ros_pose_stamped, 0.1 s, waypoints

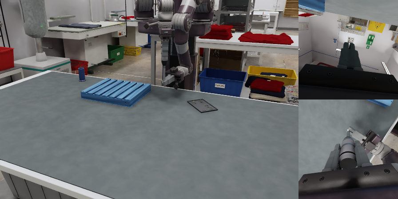R 459 98 269, 0 0 -100, -89 -45 0, 33. L 450 96 112, 96 -26 -14, 26 97 0, 2. Base. Camera 1628 515 532, -85 -36 -38, -39 92 0
right_pose: {position: {x: 0.4589, y: 0.0980, z: 0.2693}, orientation: {x: 0.852, y: -0.523, z: 0.001, w: 0.000}}
right_gripper: {position: 0.0330}
left_pose: {position: {x: 0.4499, y: 0.0961, z: 0.1124}, orientation: {x: 0.098, y: 0.749, z: -0.088, w: 0.650}}
left_gripper: {position: 0.0019}
base: {forward: 0.0000, left: 0.0000, turn_left: 0.000}

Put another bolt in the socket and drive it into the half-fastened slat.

right_pose: {position: {x: 0.4611, y: 0.0928, z: 0.2666}, orientation: {x: 0.850, y: -0.527, z: 0.003, w: 0.001}}
right_gripper: {position: 0.0000}
left_pose: {position: {x: 0.4499, y: 0.0961, z: 0.1124}, orientation: {x: 0.094, y: 0.752, z: -0.089, w: 0.647}}
left_gripper: {position: 0.0003}
base: {forward: 0.0003, left: -0.0002, turn_left: 0.000}
